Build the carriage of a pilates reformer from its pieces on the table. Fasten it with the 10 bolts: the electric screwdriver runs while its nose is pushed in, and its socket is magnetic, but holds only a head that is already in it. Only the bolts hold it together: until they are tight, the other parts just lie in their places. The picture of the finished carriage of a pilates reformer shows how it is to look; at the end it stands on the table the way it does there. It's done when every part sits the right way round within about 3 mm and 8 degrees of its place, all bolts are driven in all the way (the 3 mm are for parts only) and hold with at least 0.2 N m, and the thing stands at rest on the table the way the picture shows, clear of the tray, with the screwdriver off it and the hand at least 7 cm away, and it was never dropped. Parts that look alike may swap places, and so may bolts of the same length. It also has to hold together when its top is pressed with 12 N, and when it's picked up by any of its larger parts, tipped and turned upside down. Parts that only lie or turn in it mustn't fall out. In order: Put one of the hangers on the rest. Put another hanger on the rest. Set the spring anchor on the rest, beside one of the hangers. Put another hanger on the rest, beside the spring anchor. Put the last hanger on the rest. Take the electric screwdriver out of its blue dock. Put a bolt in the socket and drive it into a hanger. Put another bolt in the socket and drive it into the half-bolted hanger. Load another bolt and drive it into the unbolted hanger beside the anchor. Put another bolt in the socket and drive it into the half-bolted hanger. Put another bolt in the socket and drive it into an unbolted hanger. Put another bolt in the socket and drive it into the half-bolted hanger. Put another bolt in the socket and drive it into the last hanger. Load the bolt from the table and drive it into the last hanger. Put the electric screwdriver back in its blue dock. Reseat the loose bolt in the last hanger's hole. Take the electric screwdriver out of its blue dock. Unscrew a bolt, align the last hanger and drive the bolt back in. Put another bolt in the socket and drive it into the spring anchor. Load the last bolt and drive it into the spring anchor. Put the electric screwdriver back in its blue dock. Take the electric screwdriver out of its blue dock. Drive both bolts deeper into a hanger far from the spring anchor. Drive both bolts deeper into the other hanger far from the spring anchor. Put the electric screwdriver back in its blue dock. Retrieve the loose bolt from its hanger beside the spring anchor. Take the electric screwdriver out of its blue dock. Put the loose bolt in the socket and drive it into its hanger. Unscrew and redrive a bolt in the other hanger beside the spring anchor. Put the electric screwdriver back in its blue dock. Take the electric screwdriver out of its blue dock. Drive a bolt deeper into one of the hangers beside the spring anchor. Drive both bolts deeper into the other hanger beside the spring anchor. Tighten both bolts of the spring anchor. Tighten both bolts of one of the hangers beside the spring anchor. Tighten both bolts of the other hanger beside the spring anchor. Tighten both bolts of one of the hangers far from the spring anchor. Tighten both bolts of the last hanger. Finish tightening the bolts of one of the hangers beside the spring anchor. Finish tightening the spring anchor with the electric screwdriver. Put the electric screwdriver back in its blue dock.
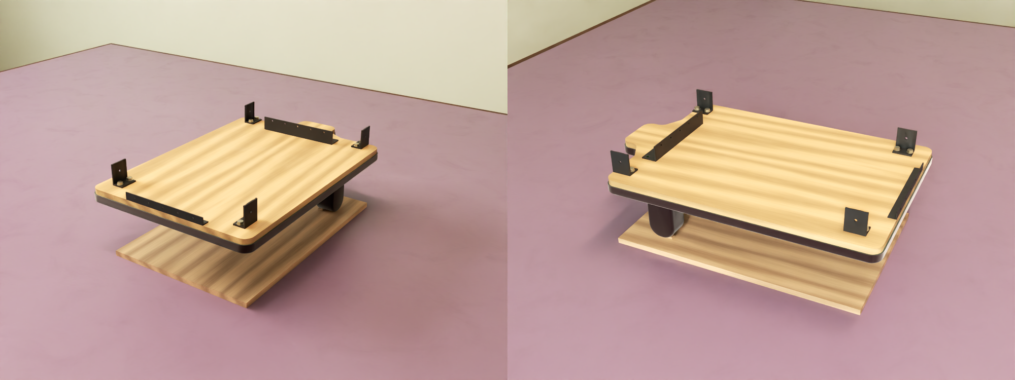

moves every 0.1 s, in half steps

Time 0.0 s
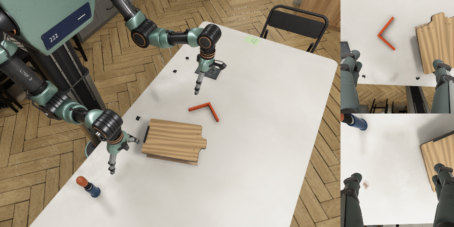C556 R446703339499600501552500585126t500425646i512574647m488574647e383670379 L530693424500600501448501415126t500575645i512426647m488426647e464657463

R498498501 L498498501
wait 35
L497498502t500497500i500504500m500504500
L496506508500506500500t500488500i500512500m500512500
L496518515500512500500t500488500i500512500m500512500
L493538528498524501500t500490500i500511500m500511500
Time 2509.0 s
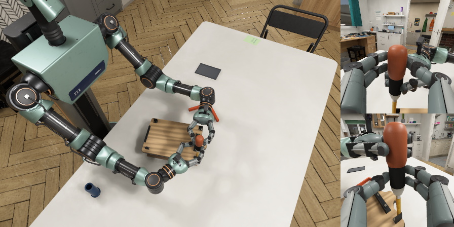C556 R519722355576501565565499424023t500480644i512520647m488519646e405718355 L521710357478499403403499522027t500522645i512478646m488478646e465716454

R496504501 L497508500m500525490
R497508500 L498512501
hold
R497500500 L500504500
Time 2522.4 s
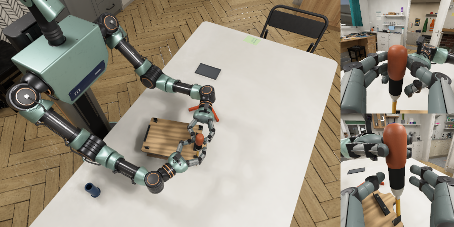C556 R520719355576500565565499424044t500469645i512530647m488530646e405718355 L521707357478499402402499522027t500522645i512478646m488478646e465716454

hold
hold
hold
hold
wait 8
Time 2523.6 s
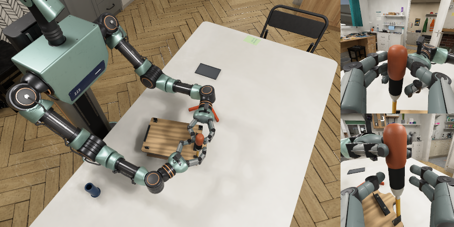C556 R520719355576500565565499424044t500469645i512530647m488530646e405718355 L521707357478499402402499522027t500522645i512478646m488478646e465716454

hold
hold
hold
hold
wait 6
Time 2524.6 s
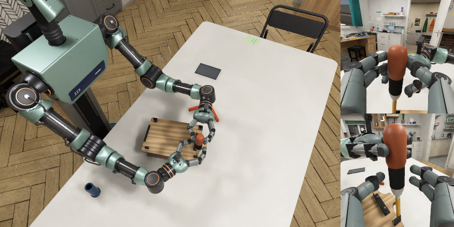C556 R520719355576500565565499424044t500469645i512530647m488530646e405718355 L521707357478499402402499522027t500522645i512478646m488478646e465716454

R496494501t500494500i500506500m500506500 L497494502
R497490500 L496490501
R497484500i500505500 L496482501
R498472501 L497472500
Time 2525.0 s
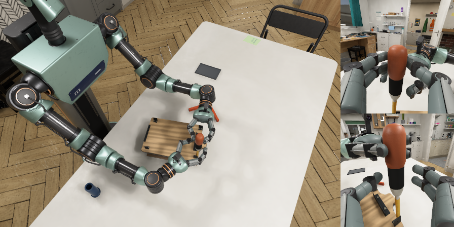C556 R520717355576500565565499424054t500464645i512535647m488535646e405718355 L521705357478499402402498522027t500522645i512478646m488478646e465716454

R497464502 L498462501t500467483
R498462504 L498458501
R498466504 L497462502
R497472502 L496470501
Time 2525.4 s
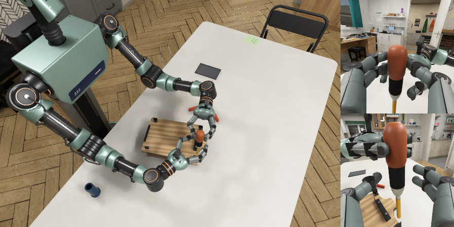C556 R520711355576501565565499424056t500463645i512536647m488535646e405718355 L521698357478499402402499522027t500522645i512478646m488478646e466715454

R498480501 L497480502
hold
R498494501
hold
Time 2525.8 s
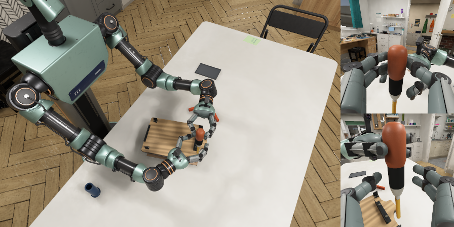C556 R520709355576500565565499424056t500463645i512536647m488535646e406717355 L521696357478499402402499522027t500522645i512478646m488478646e466715454

hold
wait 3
B500507500
B500520500
B500537500
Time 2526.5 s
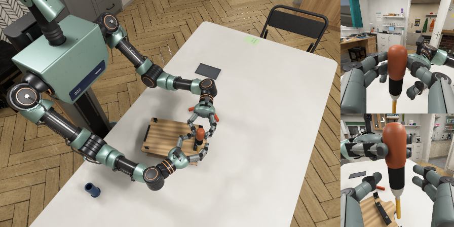C556 R520709357576500565565499424056t500463645i512536647m488535646e407717358 L522696359478499402402499522027t500522645i512478646m488478646e468715456

L504496512 B500550500
B500557500
B500558500
B499551500
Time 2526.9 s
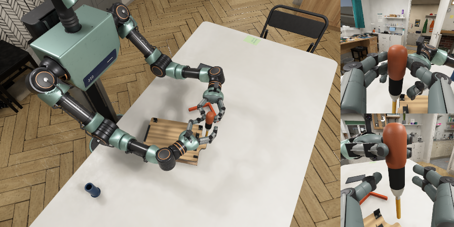C556 R533709377576501565565499424056t500463645i512536647m488535646e418717377 L534696379478499402402498522027t500522645i512478646m488478646e479715475

B499538500
B500520500
hold
hold
